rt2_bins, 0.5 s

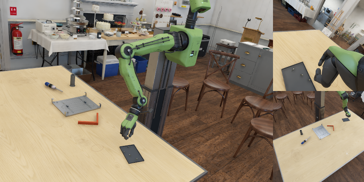R 211 -566 867, 7 -4 -100, 29 -95 6, 3, tips 17 34 106, 18 60 108, 6 44 74, -10 40 66. Base. Camera 1001 -1373 1657, -64 66 -40, 66 73 15

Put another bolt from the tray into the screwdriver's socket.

0 128 128 116 128 128 128 249 128 128 128 128 128 128 128 128 128 128 128 128 128 128 128
